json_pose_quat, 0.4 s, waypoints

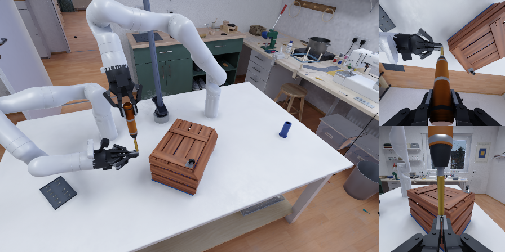R 420 -225 182, 0 99 -15, 100 0 0, 2. L 419 -202 401, 47 6 -88, -14 99 0, 31. Camera 1016 -216 807, -71 29 -64, 36 93 3
{"right": {"position": [0.420, -0.225, 0.182], "rotation": [0.460, -0.537, -0.535, -0.462], "gripper": 0.002}, "left": {"position": [0.419, -0.202, 0.401], "rotation": [0.243, -0.067, 0.968, 0.015], "gripper": 0.031}}

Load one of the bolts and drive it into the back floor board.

{"right": {"position": [0.420, -0.225, 0.183], "rotation": [0.461, -0.536, -0.535, -0.463]}, "left": {"position": [0.420, -0.201, 0.405], "rotation": [0.244, -0.067, 0.967, 0.018], "gripper": 0.001}}
